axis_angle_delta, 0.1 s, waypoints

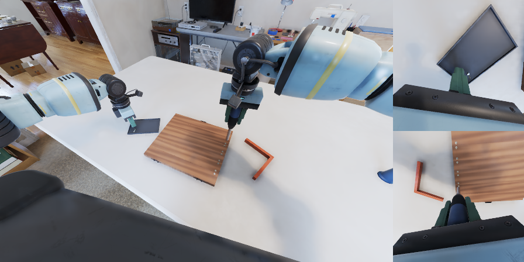R 552 -25 931, 0 0 -100, 0 100 0, 32. L 556 429 782, 0 0 -100, -64 -77 0, 0. Base. Head 14 50. Camera 205 19 1256, 62 16 -77, 24 -97 0

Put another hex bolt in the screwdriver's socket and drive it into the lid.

right position: 0.0 0.0 0.1; rotation: 0.94 -0.31 -0.14 0.4; gripper: 0.0
left position: 0.9 -0.6 -0.1; rotation: -0.61 -0.37 -0.70 0.5; gripper: 0.1
base: 0.0 -0.1 0.0
head: 0.1 0.0
